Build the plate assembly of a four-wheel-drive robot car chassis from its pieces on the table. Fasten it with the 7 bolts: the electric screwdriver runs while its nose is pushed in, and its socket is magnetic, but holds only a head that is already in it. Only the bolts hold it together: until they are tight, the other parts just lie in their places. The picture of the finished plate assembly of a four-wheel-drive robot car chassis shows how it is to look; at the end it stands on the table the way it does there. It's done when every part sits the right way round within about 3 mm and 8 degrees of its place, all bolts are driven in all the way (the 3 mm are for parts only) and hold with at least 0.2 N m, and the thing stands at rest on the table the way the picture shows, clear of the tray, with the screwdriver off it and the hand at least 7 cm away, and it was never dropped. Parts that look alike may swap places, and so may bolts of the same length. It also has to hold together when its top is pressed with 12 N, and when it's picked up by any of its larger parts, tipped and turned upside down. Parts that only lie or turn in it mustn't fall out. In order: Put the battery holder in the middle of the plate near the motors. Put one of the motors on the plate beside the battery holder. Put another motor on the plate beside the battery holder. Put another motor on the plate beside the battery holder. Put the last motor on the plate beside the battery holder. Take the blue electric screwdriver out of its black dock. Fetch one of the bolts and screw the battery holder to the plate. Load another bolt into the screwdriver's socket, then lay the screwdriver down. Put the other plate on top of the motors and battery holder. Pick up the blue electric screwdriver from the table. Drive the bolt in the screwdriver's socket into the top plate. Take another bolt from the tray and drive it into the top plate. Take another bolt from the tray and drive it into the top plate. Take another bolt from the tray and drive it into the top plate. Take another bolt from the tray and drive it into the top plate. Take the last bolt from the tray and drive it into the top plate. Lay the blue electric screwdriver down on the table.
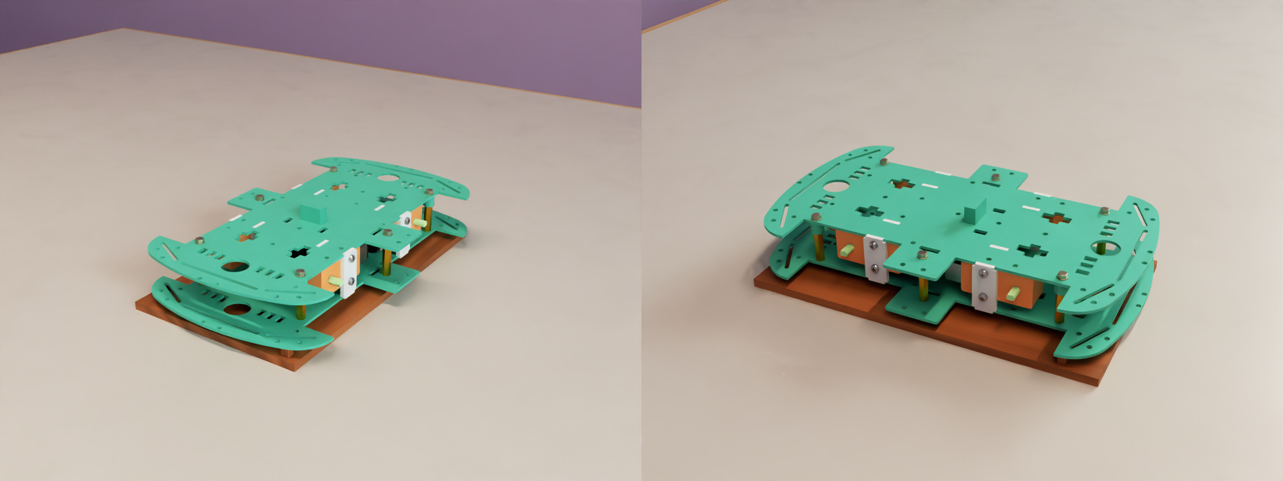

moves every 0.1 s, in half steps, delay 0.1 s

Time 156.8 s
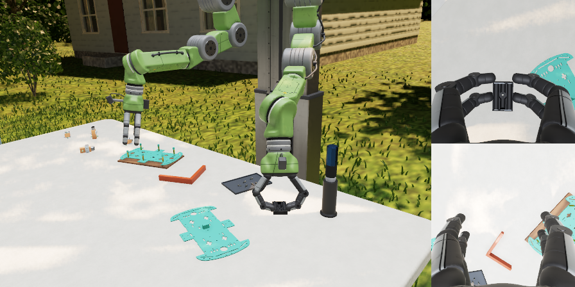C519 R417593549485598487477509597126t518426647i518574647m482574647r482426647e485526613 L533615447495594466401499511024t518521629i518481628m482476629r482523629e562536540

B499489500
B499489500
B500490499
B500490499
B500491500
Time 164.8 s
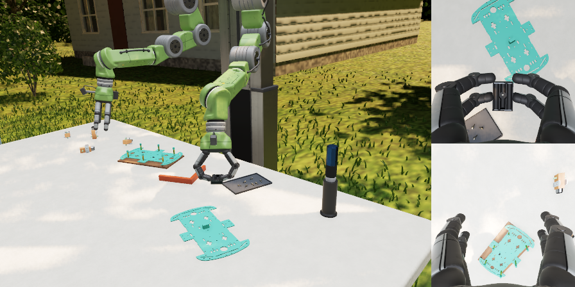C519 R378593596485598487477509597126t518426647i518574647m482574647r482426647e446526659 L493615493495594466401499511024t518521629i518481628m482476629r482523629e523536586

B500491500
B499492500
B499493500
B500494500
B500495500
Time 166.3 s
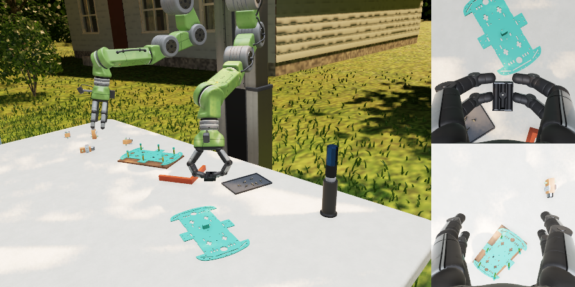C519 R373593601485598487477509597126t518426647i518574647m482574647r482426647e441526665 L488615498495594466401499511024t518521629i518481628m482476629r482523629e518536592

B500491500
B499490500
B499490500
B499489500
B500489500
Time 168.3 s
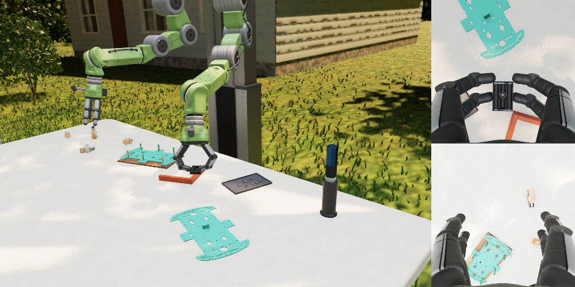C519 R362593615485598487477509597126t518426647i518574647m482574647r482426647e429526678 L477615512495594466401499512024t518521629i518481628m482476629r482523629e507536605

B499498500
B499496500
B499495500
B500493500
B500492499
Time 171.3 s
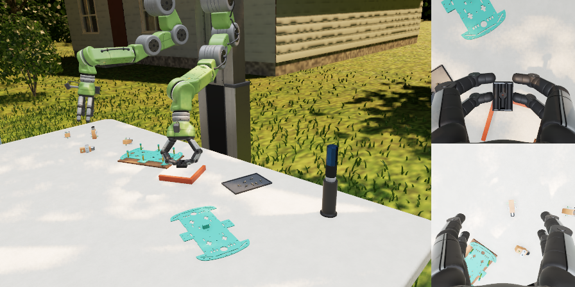C519 R349593630485598487477509597126t518426647i518574647m482574647r482426647e417526693 L464615527495594466401499512024t518521629i518481628m482476629r482523629e494536620

B499492500
B499491500
B499490500
B500490500
B499490499
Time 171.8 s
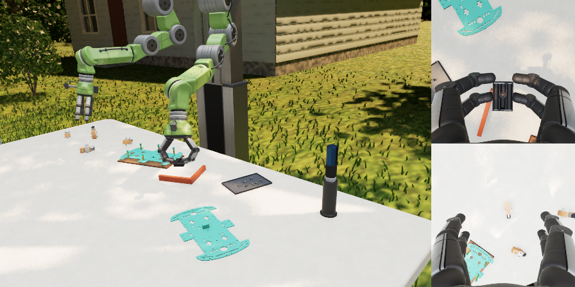C519 R346593633485598487477509597126t518426647i518574647m482574647r482426647e414526696 L461615530495594466401499512024t518521629i518481628m482476629r482523629e491536623

B499489499
B499488500
B500489500
B499489500
B499490500
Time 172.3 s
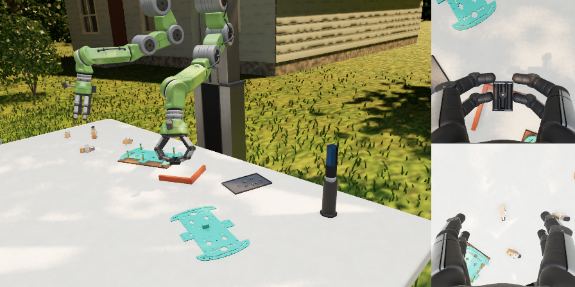C519 R343593638485598487477509597126t518426647i518574647m482574647r482426647e410526701 L457615534495594466401499512024t518521629i518481628m482476629r482523629e488536628

B499490500
B500491500
B500491500
B500493500
B499494500
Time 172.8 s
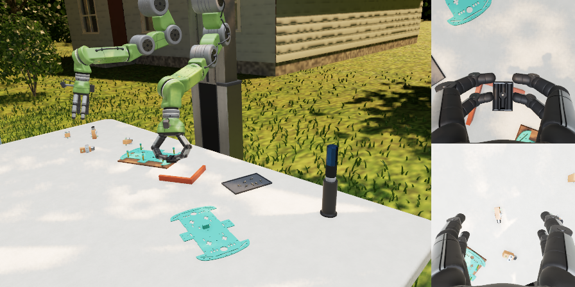C519 R339593642485598487477509597126t518426647i518574647m482574647r482426647e407526704 L454615538495594466401499512024t518521629i518481628m482476629r482523629e484536631

B499495500
B500496500
B500497500
hold
B500497500
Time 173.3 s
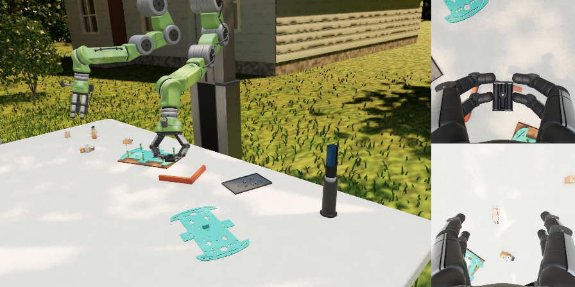C519 R338593644485598487477509597126t518426647i518574647m482574647r482426647e406526706 L452615540495594466401499512024t518521629i518481628m482476629r482523629e483536633

B500493500
B499488500
B499483500
B499481499
B499481500
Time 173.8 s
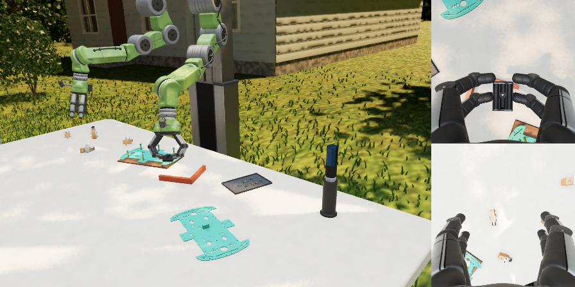C519 R335593646485598488477509597126t518426647i518574647m482574647r482426647e403526710 L450615543495594466401498512024t518521629i518481628m482476629r482523629e480536637

B498484500
B499487500
hold
hold
hold
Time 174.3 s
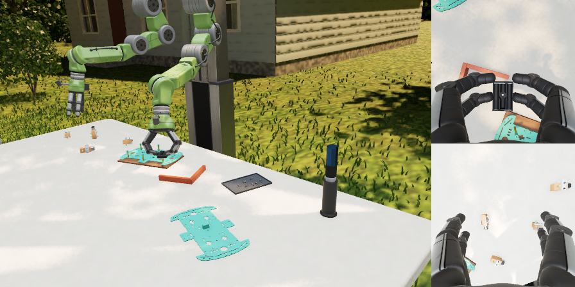C519 R330593653485598487477509597126t518426647i518574647m482574647r482426647e398526715 L444614550495594466401499512024t518521629i518481628m482476629r482523629e475536642

hold
hold
hold
hold
hold
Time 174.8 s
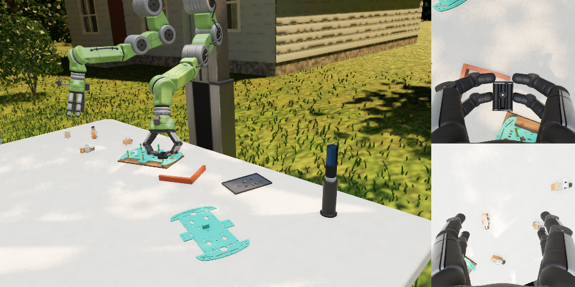C519 R330593652485598487477509597126t518426647i518574647m482574647r482426647e398526715 L445615549495594466401499512024t518521629i518481628m482476629r482523629e475536642

hold
hold
hold
hold
hold
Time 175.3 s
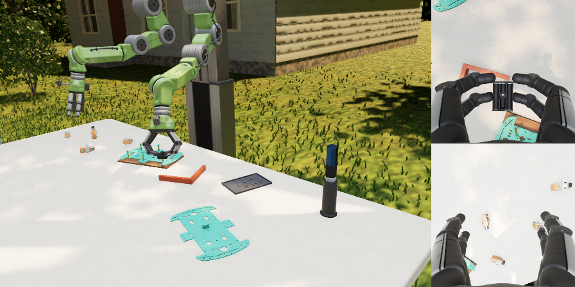C519 R330593652485598487477509597126t518426647i518574647m482574647r482426647e398526715 L445615549495594466401499512024t518521629i518481628m482476629r482523629e475536642

hold
hold
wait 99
L499498501
L486492502500502500500
L469486501500504500500
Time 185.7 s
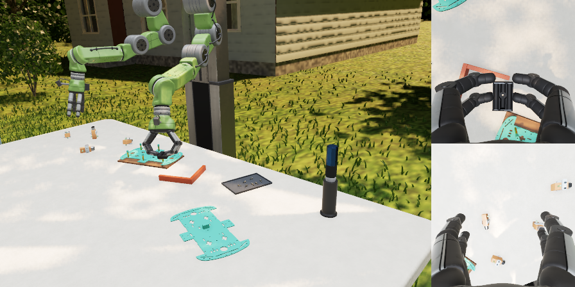C519 R330593653485598487477509597126t518426647i518574647m482574647r482426647e398526715 L445615549495594466401499512024t518521629i518481628m482476629r482523629e475536642

L443478500500508500500
L423472502500510500500
L408468508500512500500
L406472521500514500500
L416482538501516501500
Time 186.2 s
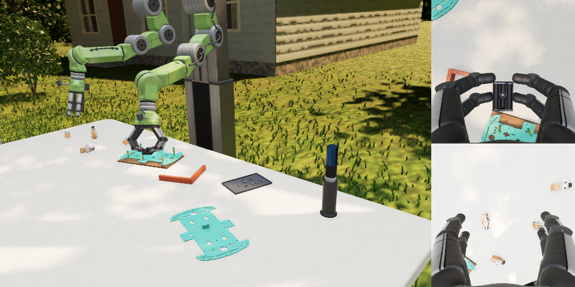C519 R330593652485598487477509597126t518426647i518574647m482574647r482426647e398526715 L429609549493594466402499519024t518521629i518481628m482476629r482523629e470534639

L432494559501518501500
L457502580501518501500
L477510591499516501500
L497518598499514501500
L511524598501512501500e547518560
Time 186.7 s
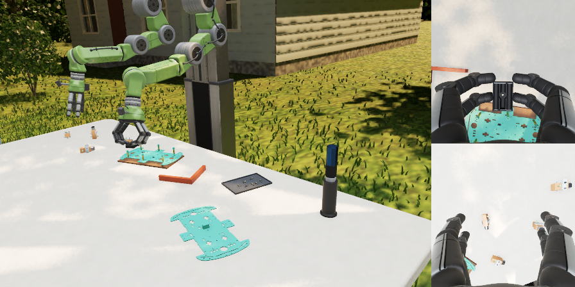C519 R330593653485598487477509597126t518426647i518574647m482574647r482426647e398526715 L413608565488594468406499533024t518521629i518481628m482476629r482523629e470534645

L521528600501512501500
L525532599500510500500
L529532595500510500500e558510552
Re499494499 L529530582501508501500
L524524562501506501500e541510530
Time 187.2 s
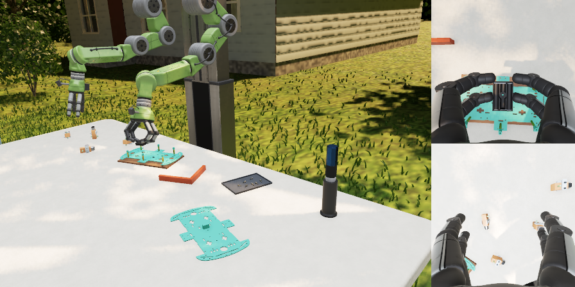C519 R330593653485598487477509597126t518426647i518574647m482574647r482426647e398527715 L417615590485594468409499542024t518521629i518481628m482476629r482523629e484537661

L514514539500504500500
L508510520
hold
hold
L503500503
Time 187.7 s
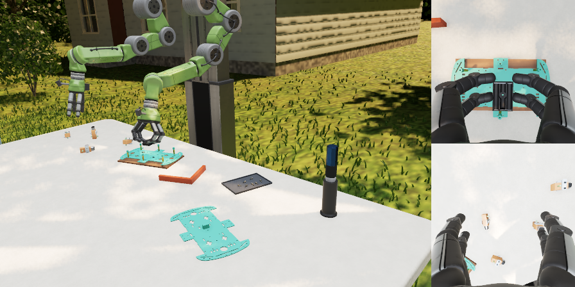C519 R330593653485598487477509597126t518426647i518574647m482574647r482426647e398527715 L420619599483594469411499545024t518521629i518481628m482476629r482523629e490538665

hold
hold
hold
hold
hold
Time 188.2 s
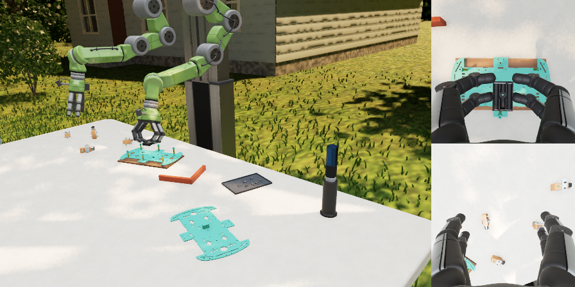C519 R330593653485598487477509597126t518426647i518574647m482574647r482426647e398527715 L420619599483594469411499545024t518521629i518481628m482476629r482523629e490538665

hold
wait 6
L501504501
L501510501
L503520500501500501500e500520500
Re500502500 L501530499
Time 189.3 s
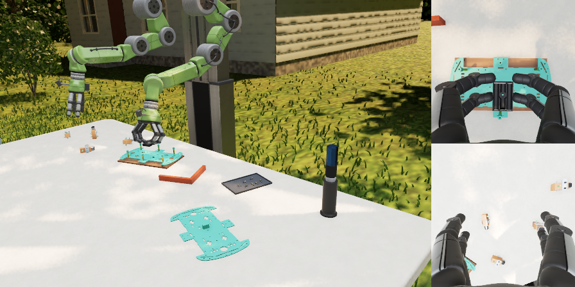C519 R330593653485598487477509597126t518426647i518574647m482574647r482426647e398527715 L420620600484594469411499545024t518521629i518481628m482476629r482523629e490538665

L503536497500498503500
L503534497
L503530500
L501518499
L503510500
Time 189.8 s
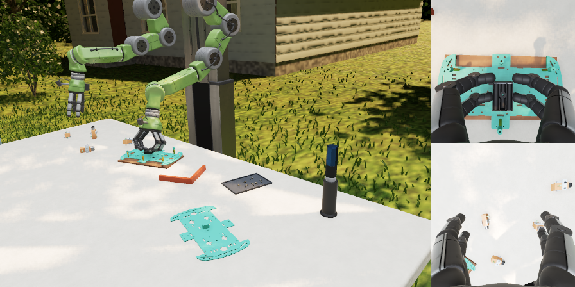C519 R330593653485598487477509597126t518426647i518574647m482574647r482426647e398527715 L420628599482594470410498544024t518521629i518481628m482476629r482523629e489542665

hold
hold
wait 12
L500502503
L500504503501500501500
L501506501
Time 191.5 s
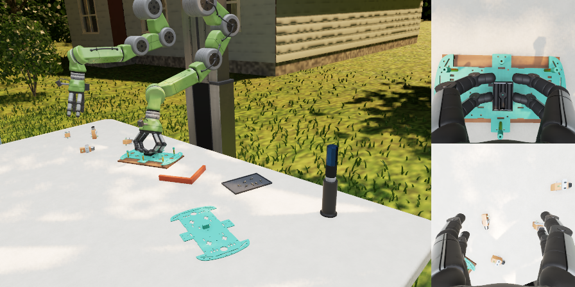C519 R330593653485598487477509597126t518426647i518574647m482574647r482426647e398527715 L420630599482594469410498544024t518521629i518481628m482476629r482523629e488543664

L501504499
L503504500
L501502501
L501502501
L501502501
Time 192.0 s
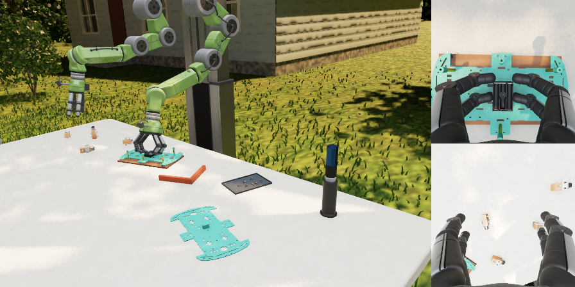C519 R330593653485598487477509597126t518426647i518574647m482574647r482426647e398527715 L421631599482594470410497544024t518521629i518481628m482476629r482523629e488543664

hold
hold
Li500499500m500503499r500497499
Lt500502501i500497502m500501501r500499501
Lt500506501i500492502m500497501r500504501
L501498501m500496502r500504502
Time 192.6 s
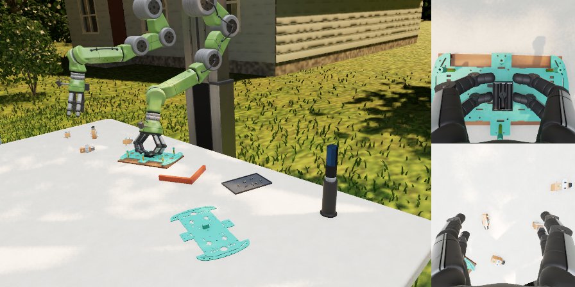C519 R330593653485598487477509597126t518426647i518574647m482574647r482426647e398527715 L420632599482594470410497544028t518522630i518479629m482476629r482524629e488543664

Lt500504501i500495501r500504502
Lm500496502r500502501
L501500501
hold
L501500501t500502500i500497500m500494501r500504500
L501498501m500493501
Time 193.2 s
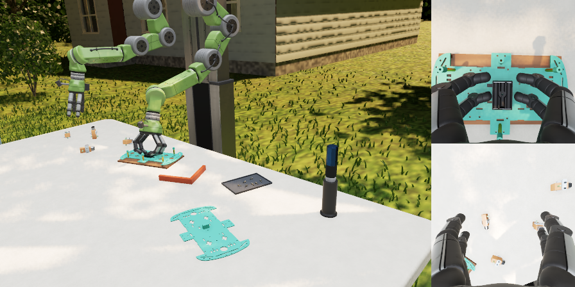C519 R330593653485598487477509597126t518426647i518574647m482574647r482426647e398527715 L420631599482594470410497544039t518528631i518473631m482473630r482527631e488543664

L503490500t500502500
L503480500m500495501r500501500
L500470500m500500501r500499500
L500462500m500503500r500499500
L501458501
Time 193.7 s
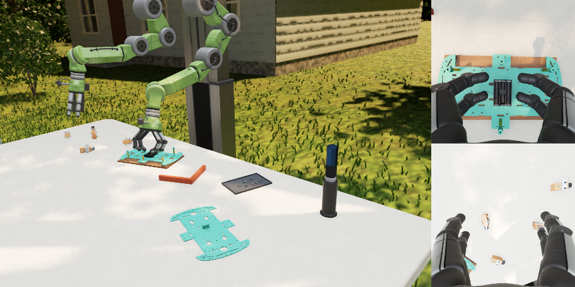C519 R330593653485598487477509597126t518426647i518574647m482574647r482426647e398527715 L421627599482594470410497544044t518530631i518470631m482467632r482530631e489542665

L500458500m500502499
L500472500
hold
hold
hold
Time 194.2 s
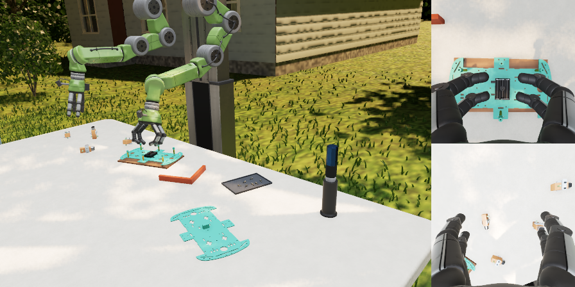C519 R330593653485598487477509597126t518426647i518574647m482574647r482426647e398527715 L421620599482594470410497544044t518530631i518470631m482470631r482530631e490539666

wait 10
Li500499501m500500501r500501501
Lt500507507i500493507m500493507r500507507
Lt500520515i500478515m500478515r500522515
Lt500535515i500468515m500468515r500532515
Lt500531508i500467507m500467507r500533507
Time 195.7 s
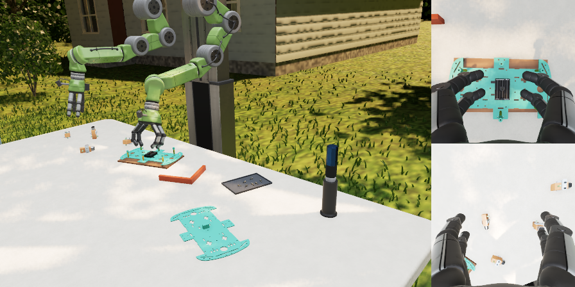C519 R330593653485598487477509597126t518426647i518574647m482574647r482426647e398527715 L421620599482594470410497544075t518545643i518454643m482454643r482546643e490539666

Lt500521501i500479501m500479501r500521501
Lt500510499i500490499m500490499r500510499
hold
hold
hold
